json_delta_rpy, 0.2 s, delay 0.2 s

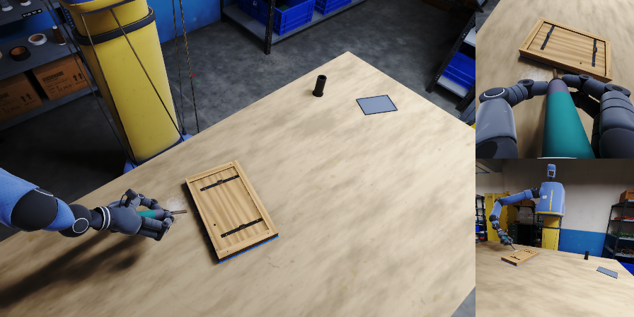R 642 -255 95, 6 74 -67, 99 1 10, 18, tips 0 -21 157, 15 20 159, -15 20 159. Base. Camera 1115 -349 954, -47 37 -80, 61 79 1

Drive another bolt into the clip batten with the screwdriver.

{"arm": {"position": {"x": -3.5, "y": -0.5, "z": -11.6}, "rotation": {"roll": 1.9, "pitch": -0.2, "yaw": -3.0}, "grip": 0.02}}
